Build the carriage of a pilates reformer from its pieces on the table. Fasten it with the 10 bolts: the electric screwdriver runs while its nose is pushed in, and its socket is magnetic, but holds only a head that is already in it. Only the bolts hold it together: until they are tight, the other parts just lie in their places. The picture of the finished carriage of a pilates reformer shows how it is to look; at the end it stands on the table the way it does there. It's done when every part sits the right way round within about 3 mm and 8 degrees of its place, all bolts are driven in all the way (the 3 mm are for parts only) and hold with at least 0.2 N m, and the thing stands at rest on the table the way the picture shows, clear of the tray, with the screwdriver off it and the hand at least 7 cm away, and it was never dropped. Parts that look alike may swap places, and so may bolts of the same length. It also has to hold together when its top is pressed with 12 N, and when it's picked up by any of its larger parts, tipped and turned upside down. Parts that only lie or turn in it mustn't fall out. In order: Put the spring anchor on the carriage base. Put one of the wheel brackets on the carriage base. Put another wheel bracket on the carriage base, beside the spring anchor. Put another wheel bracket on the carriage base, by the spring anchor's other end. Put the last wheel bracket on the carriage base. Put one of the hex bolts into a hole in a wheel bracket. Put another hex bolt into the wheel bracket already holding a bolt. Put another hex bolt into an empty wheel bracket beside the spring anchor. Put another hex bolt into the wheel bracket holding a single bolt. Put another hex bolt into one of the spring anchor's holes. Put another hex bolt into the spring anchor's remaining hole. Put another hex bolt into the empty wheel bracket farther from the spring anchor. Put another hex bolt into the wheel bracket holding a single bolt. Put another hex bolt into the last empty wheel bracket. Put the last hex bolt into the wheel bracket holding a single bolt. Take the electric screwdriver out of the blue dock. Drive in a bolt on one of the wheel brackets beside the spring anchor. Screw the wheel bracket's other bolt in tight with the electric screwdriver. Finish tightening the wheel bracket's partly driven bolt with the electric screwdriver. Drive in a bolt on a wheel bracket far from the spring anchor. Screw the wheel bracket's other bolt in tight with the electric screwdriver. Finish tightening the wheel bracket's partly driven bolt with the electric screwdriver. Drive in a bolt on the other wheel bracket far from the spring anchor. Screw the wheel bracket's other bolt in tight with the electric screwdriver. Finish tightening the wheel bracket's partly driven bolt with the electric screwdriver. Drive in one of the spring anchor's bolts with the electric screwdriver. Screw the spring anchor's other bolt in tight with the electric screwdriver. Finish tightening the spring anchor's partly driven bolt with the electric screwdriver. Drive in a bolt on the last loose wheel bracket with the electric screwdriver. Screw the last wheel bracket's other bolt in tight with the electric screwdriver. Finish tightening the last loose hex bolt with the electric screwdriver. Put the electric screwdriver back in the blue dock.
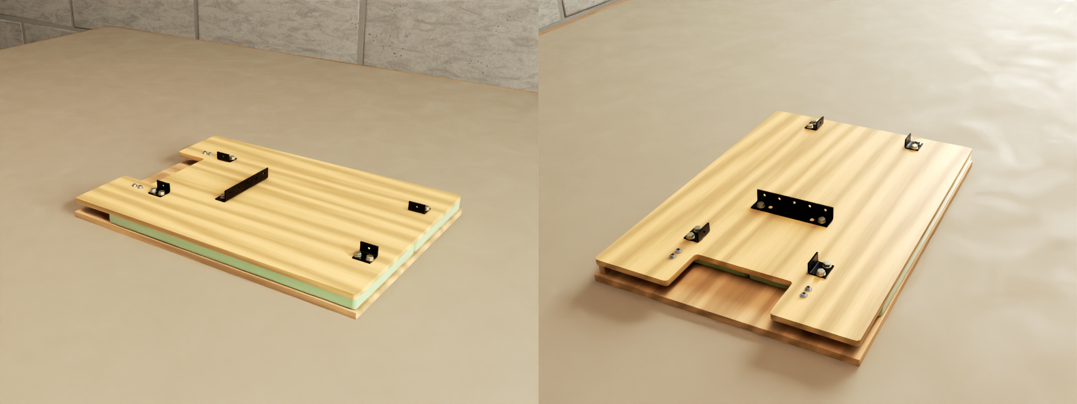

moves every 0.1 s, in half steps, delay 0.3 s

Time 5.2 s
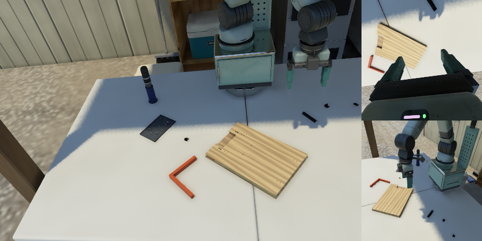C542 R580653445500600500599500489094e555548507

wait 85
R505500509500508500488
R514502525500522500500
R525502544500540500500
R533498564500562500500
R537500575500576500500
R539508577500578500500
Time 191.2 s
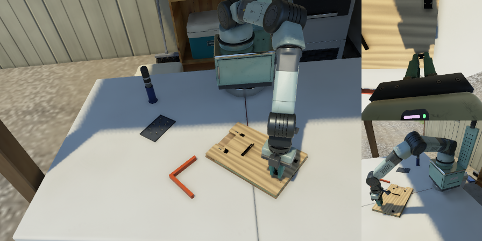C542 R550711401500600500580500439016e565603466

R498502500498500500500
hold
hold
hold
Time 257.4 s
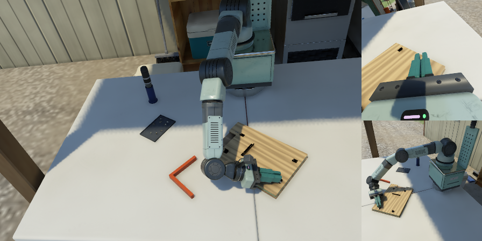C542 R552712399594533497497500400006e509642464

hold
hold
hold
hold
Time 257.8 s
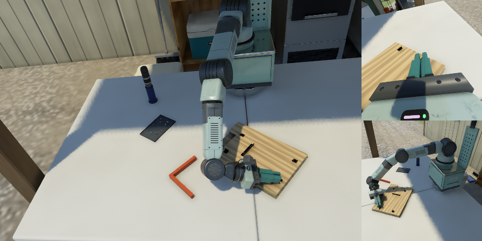C542 R551712399594533497497500400006e509643464

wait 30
R500500500500500500514
R500500500500500500503
R500498500
R502492500
R502482500
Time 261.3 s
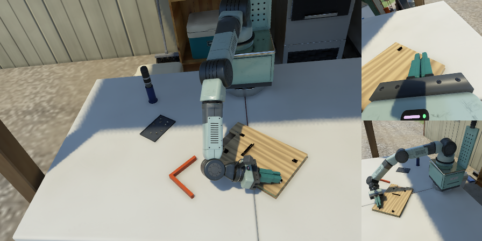C542 R551712399594533497497500400009e509642464

R500472500
R497466504502500500520
R490462513502498500500
R471464530501486504500
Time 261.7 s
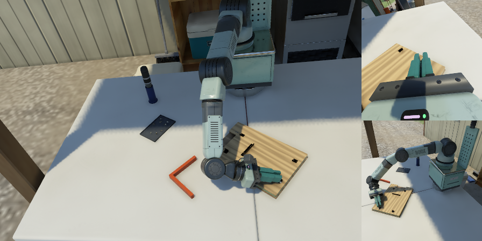C542 R552710399594533497497500400009e508638464

R447476554500468512500
R432486572498454516500
R429494576497446518500
R429496576497442518500
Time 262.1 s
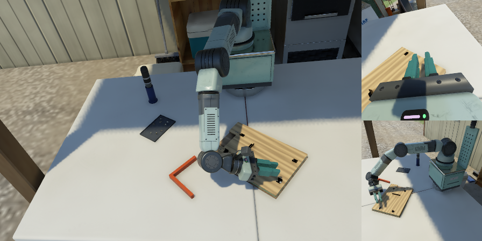C542 R549703403594535501501501400026e506630464

R434498573495444517500
R434498571491444517500e521474493
R430498574489440517500
R426500571488440514500
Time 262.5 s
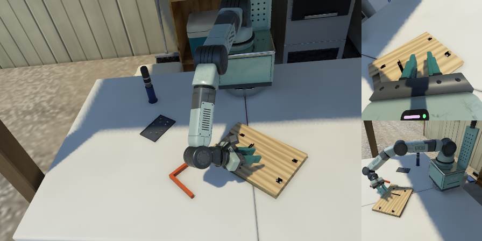C542 R533701419582547533537501407029e506628464

R423504567486440514500
R423504563484440512500
R423502563482438509500
R419502566480438509500
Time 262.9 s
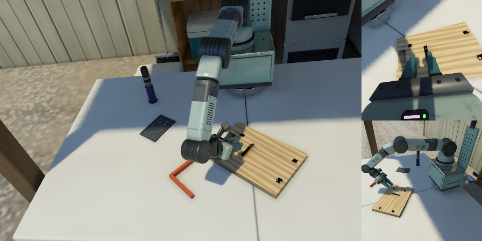C542 R518700434556559558572501431029e510620463

R419502562481438507500
R420504560481438503500
R421504563480436499500
R421504563478436497500
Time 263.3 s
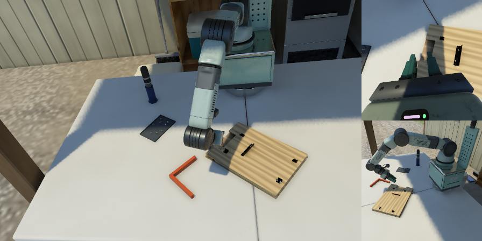C542 R501701449522571567595500469029e514605465

R421504565477436494500
R423502565477436490500
R428500562479436489500
R428502562482436487500
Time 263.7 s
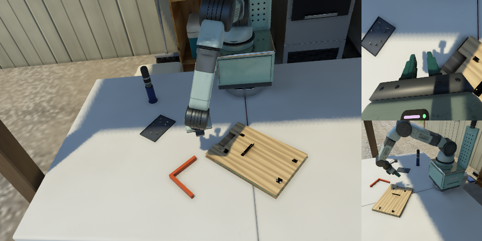C542 R484702463492581558599498515029e514589470

R430506560482436483500
R432506560483436479500
R432506562485438477500
R432510562489440478500
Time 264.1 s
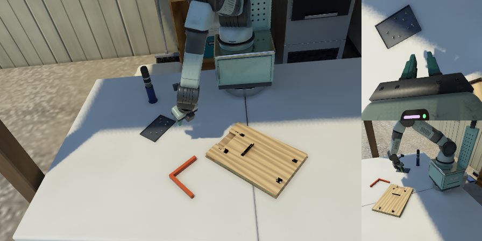C542 R466703479476591534576496565029e504575483

R432516562491442478500
R431522564493446479500
R437530565497454481500
R451536555500468486500
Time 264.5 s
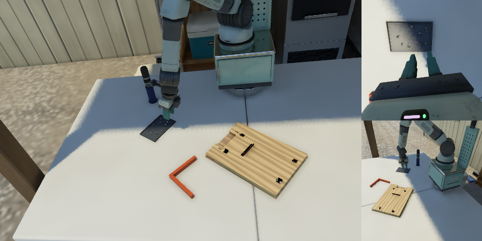C542 R452705491480597515542494591029e488571497

R473538532501484492500
R490530513
R497514504
hold
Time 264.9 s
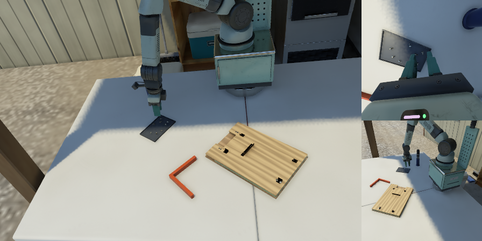C542 R438712505491599508507493600029e465579522

hold
hold
hold
hold
hold
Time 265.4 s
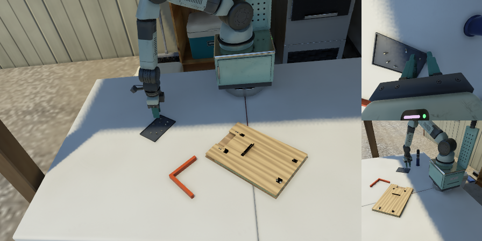C542 R438715506491599508506493600029e464580521

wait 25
R500502498500500500496
R499504496498500502500
R499506492495500503500
R501508494495502503496
R500510498
R498510498498500500496
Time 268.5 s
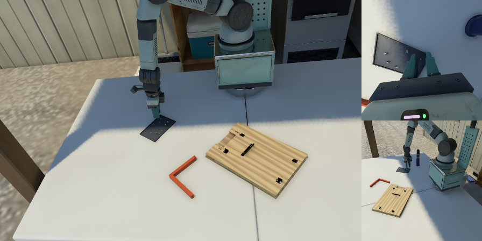C542 R438716505490599506506495600025e465581520

R498510498
R498510500500500500496
R498510500
R498510502
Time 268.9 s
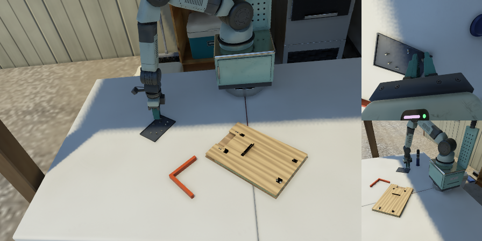C542 R437718504489599504507496600017e464582519

R500508502
R500506500
R500504500
R500504500500500500503
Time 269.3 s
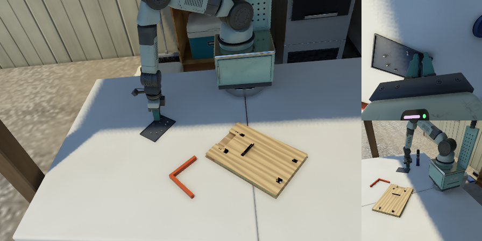C542 R437720504489599505507496600013e464584518

hold
hold
R500500502500500500496
hold
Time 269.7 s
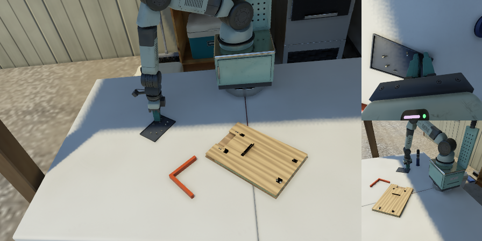C542 R437721504489599505507496600013e464585517

hold
R500500500500500500497
hold
R500500500500500500497
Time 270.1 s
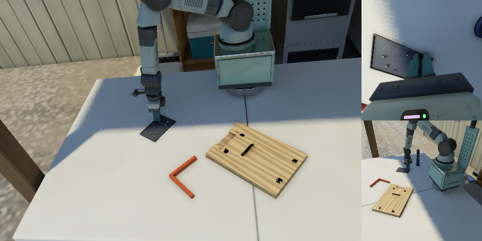C542 R437721504489599504507496600011e464585517

hold
hold
hold
hold
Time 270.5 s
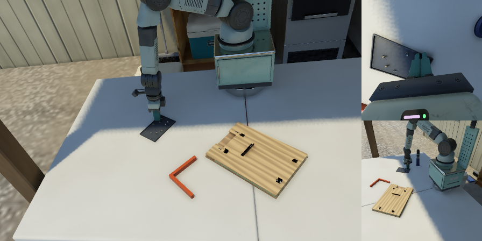C542 R437721504489599504507496600005e464585517

R500500500500500500505
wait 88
R502494500
R504482501
R502466500
R500456500
R500436500
R502412500
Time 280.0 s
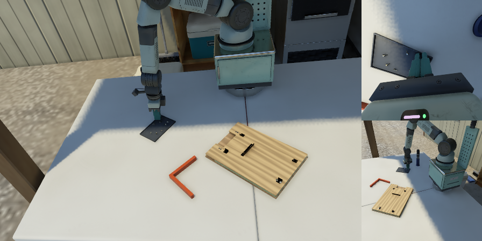C542 R438719504489599504507496600005e464583518

R507400495
R511400492498500500500
R516400486500498502500
R521406481499496504500
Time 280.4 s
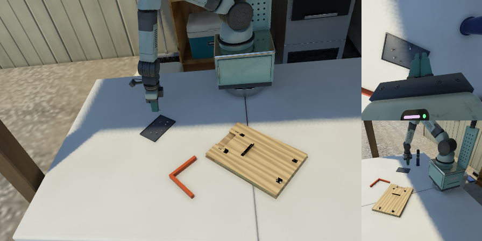C542 R438704504489599504507496600005e469572526

R527410472501492508500
R530416466500488512500
R538428461500486514500
R546436453499484518500
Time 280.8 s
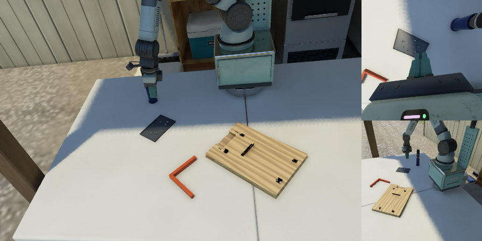C542 R441683501487599503505497600005e480558535

R553446444499480522500
R562456437496478526500
R569472434494476527500
R571488432493474529500
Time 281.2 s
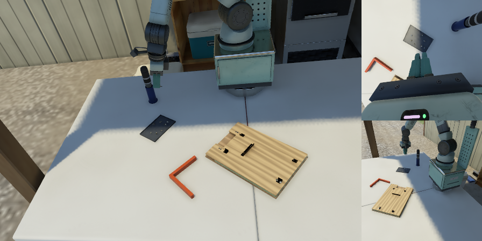C542 R450666493475597501495497600005e497547534

R568496428491474529500
R563498423489476529500
R561498420490476527500
R561494418488476526500
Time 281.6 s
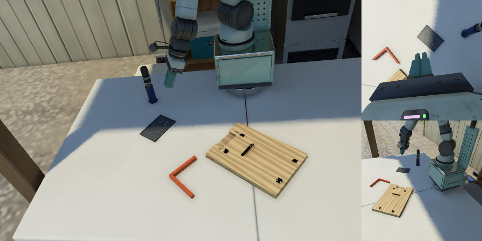C542 R466659476454588490474498597005e515542525

R561494420486476524500
R563496419486474524500
R566502425484476526500
R573508433482476526500
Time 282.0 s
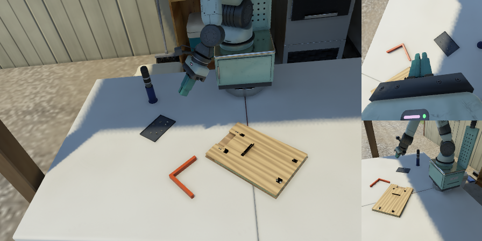C542 R478658461441577476460498592005e518544518

R576520443482476522500e506546422
R576536451483478520500
R569550460485480518500
R562562467485482516500
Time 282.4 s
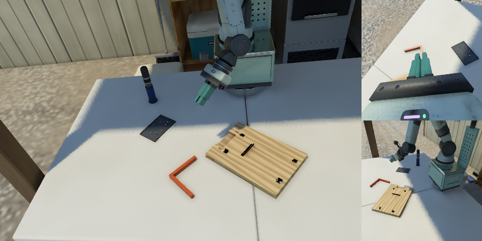C542 R493659445434561456444499583005e521549505

R551576472488486512500
R541586474493490509500
R528594476495494505500
R517594482e507602440
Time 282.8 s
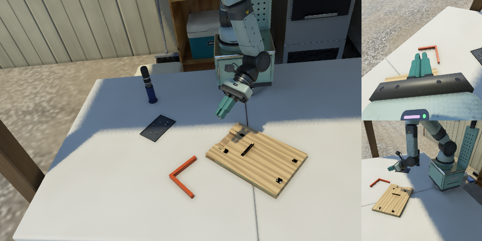C542 R510671435435545438431500572005e525570480

R507598491498498502500
R503602496
R500586500
R502554502500500498500
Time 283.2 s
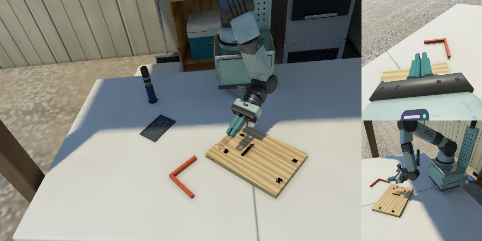C542 R515691430436540434428500570005e528593466

R499528504
hold
hold
hold
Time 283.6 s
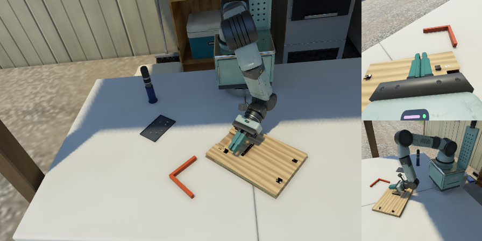C542 R515707430436540434428500569005e530605461

hold
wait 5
R491502509e488504500
R481502519
R476506523
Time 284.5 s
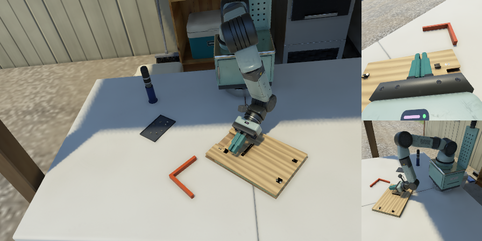C542 R515708430437540434428500569005e530606461

R477508521
R483510516
R489510508
R495510503
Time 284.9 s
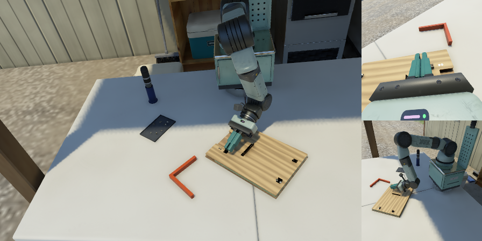C542 R511709434437540434428500569005e527607461

R500508500
R500506498
R500504500
hold
